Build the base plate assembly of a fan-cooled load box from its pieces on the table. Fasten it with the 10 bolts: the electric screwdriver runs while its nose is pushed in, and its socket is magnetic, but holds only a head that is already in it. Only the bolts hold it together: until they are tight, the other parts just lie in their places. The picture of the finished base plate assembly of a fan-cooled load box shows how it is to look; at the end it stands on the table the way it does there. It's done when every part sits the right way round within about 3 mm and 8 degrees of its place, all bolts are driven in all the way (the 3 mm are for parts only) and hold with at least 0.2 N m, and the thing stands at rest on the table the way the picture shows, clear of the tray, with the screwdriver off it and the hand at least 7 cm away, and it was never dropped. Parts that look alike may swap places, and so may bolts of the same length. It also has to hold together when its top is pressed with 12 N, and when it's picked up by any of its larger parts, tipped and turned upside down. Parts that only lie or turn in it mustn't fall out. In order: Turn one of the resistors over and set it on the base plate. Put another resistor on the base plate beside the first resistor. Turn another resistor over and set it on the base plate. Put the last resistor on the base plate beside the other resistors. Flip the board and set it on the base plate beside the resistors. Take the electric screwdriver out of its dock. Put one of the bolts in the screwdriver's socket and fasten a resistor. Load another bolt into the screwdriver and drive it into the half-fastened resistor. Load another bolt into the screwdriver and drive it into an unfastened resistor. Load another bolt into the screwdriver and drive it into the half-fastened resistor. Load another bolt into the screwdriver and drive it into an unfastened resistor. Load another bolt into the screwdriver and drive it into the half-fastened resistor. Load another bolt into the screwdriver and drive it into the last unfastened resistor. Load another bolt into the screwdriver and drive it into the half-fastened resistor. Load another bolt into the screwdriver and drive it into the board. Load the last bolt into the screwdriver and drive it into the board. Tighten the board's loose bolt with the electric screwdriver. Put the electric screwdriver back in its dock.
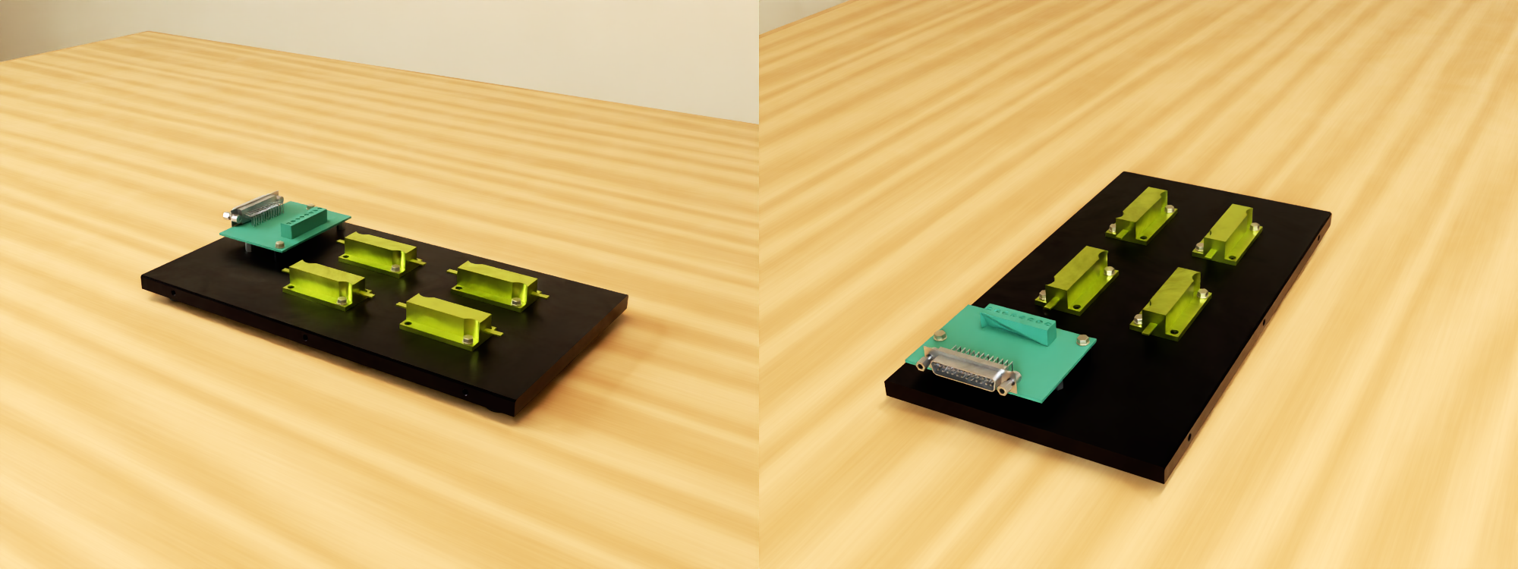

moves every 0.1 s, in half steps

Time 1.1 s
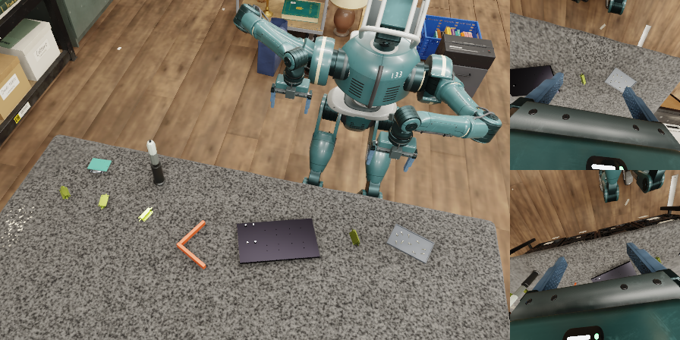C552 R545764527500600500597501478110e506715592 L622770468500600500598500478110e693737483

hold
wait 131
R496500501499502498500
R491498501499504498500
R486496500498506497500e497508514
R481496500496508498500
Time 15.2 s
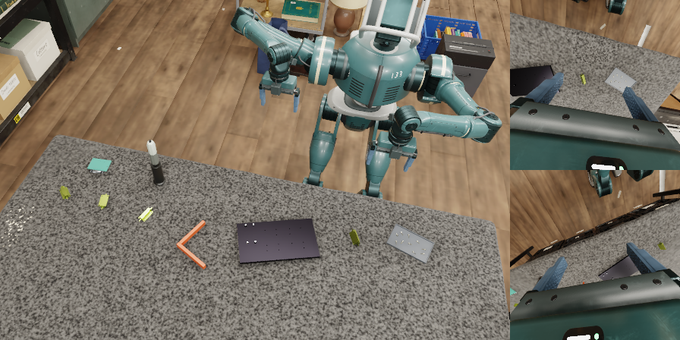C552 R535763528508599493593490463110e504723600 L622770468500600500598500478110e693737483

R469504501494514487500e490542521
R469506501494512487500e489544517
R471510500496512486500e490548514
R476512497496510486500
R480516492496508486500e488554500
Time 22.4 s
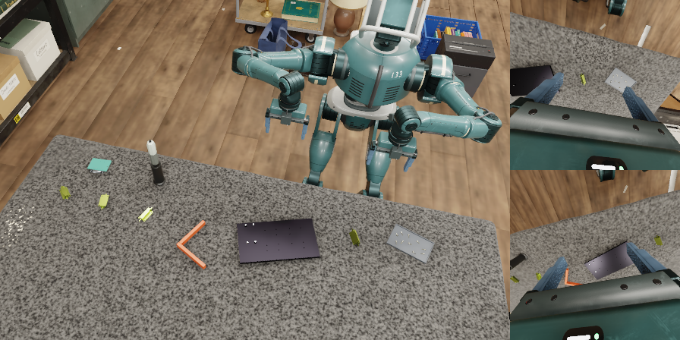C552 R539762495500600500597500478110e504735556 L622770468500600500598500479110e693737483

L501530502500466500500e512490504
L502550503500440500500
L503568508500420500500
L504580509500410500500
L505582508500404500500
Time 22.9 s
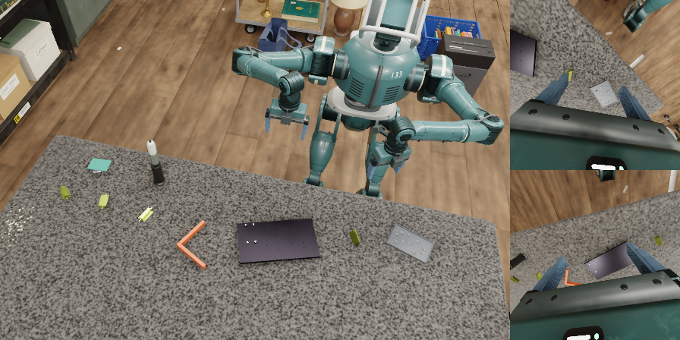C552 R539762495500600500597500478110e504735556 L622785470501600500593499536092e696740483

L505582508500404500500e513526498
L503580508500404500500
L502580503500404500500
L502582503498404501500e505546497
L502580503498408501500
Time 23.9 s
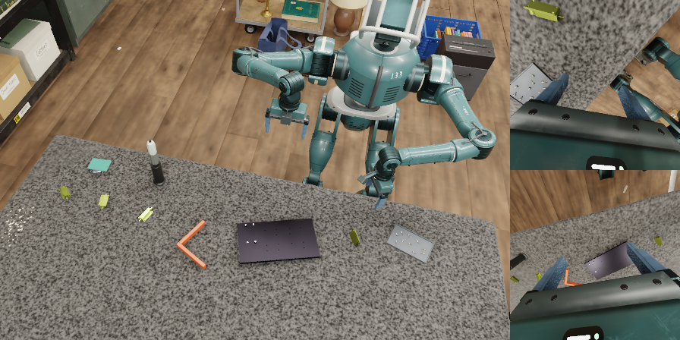C552 R539762495500600500597500478110e504735556 L624819472501600501482499598092e698755482

L500500500
hold
hold
B505499500
B516496500
B531492500
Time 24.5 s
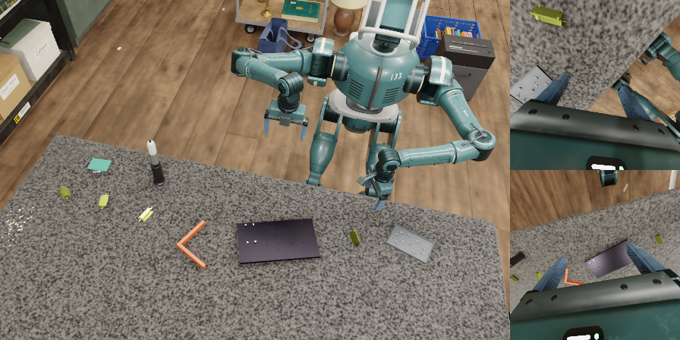C552 R538762493500600500598500478110e503735553 L623819470500600500482500598092e697755479

R498504494 B544488500
B553486499
R499502498 B554486499
B550487500
B541490500
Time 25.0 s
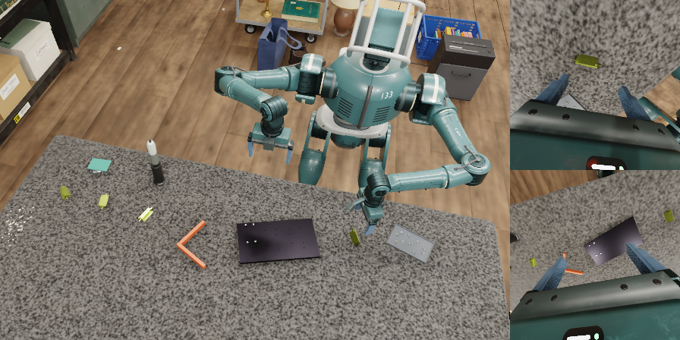C552 R524762466500600500597500478110e490735530 L609819443501600501482499598092e684755455

B528493500
B512497500
L501498502498498501500
hold
hold
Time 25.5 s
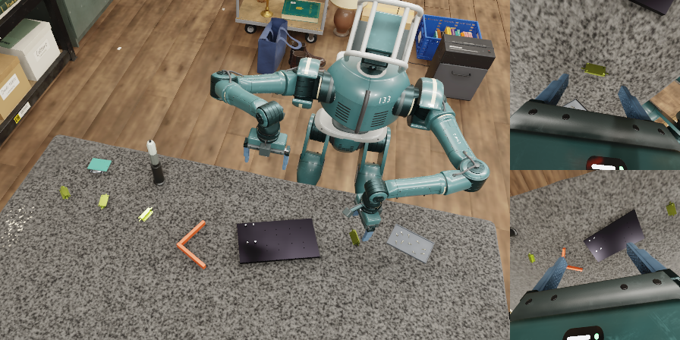C552 R522762462500600500597500478110e487735523 L607819439500600500481500598092e680755449

hold
L500500500
hold
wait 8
L500510500
L498528501
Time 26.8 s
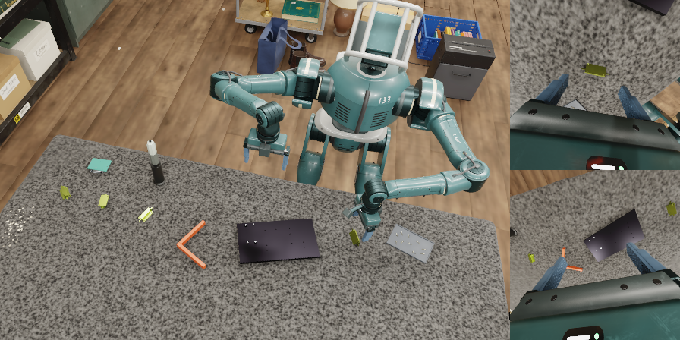C552 R522762462500600500597500478110e486735523 L607820439500600500481500598092e680756449

L496544501
L499550498
L502540499
L502520499
hold
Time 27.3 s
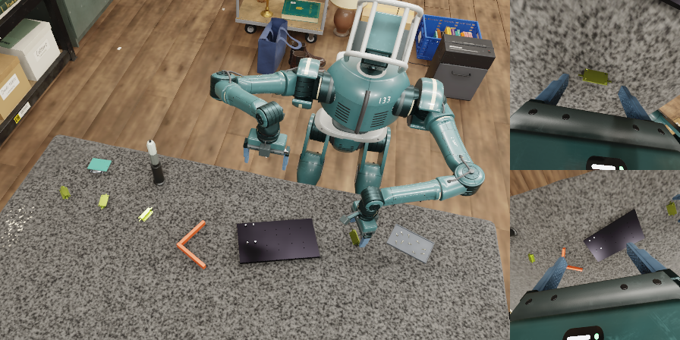C552 R522762462500600500597500478110e486735523 L606830439500600500481500598092e679761449

hold
hold
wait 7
L500506500
L501516502
L502530503
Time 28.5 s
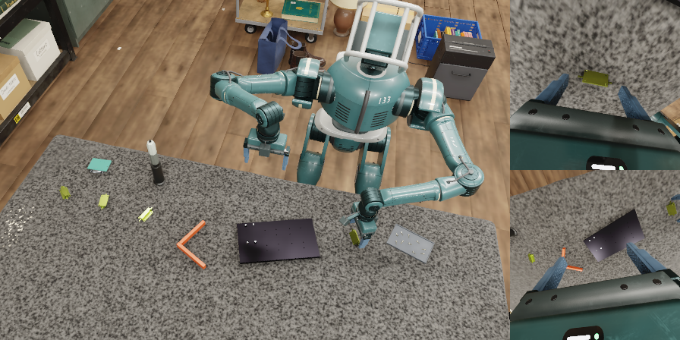C552 R522762462500600500597500478110e486735523 L606831439500600500481500598092e679762449

L503540505
L504538502501500502500
L503528501
L502516499
hold
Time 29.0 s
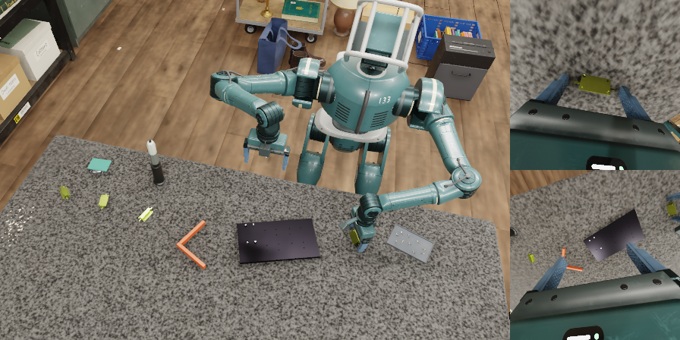C552 R522762462500600500597500478110e486735523 L607840439500600501481499598092e679766449

hold
L500500500500500500497
hold
L500500500500500500497
hold
